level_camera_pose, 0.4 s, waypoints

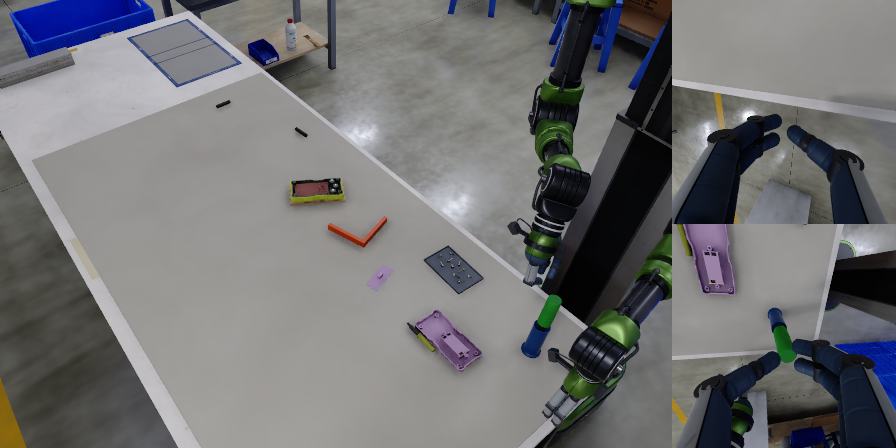R 452 965 751, 23 97 -1, 69 -16 70, 12, tips 0 -12 140, 12 17 143, -12 18 143. L 466 1124 509, -28 94 -21, 76 35 55, 6, tips 0 12 145, 12 -11 147, -12 -11 147. Base. Camera 1995, 0 73 69, 100 0 0
R613741438523597499569484570012t500500500i500500500m500500500 L616781377472594479576535555006t500500500i500500500m500500500 B500500500

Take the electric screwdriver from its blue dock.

R621741432500600500562500578050t500479506i500516503m500515503
